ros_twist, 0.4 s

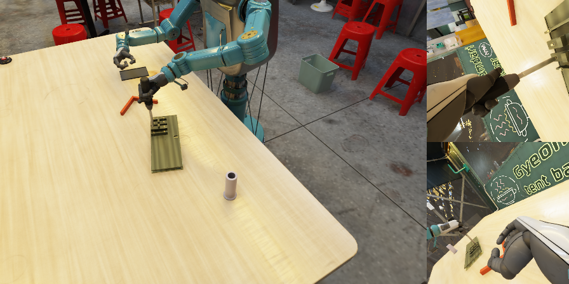R 571 -79 129, -34 92 -20, 94 33 -4, 4, tips 18 33 106, 18 60 108, 6 44 74. L 649 334 193, 65 65 -40, -70 71 3, 0, tips 67 -96 78, 21 -31 71, 5 -29 59. Base. Camera 839 1181 833, -36 -61 -71, -87 50 1

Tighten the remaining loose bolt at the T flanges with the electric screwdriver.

right_twist: {linear: {x: 0.000, y: 0.000, z: 0.000}, angular: {x: 0.00, y: 0.00, z: 0.00}}
right_gripper: {position: 0.004}
right_thumb: {thumb_x: 0.000, thumb_y: 0.000, thumb_z: 0.000}
right_index: {index_x: 0.000, index_y: 0.000, index_z: 0.000}
right_middle: {middle_x: 0.000, middle_y: 0.000, middle_z: 0.000}
left_twist: {linear: {x: 0.000, y: 0.002, z: -0.015}, angular: {x: 0.00, y: 0.00, z: 0.00}}
left_gripper: {position: 0.000}
left_thumb: {thumb_x: 0.000, thumb_y: 0.000, thumb_z: 0.000}
left_index: {index_x: 0.000, index_y: 0.000, index_z: 0.000}
left_middle: {middle_x: 0.000, middle_y: 0.000, middle_z: 0.000}
cmd_vel: {linear: {x: 0.000, y: 0.000}, angular: {z: 0.000}}
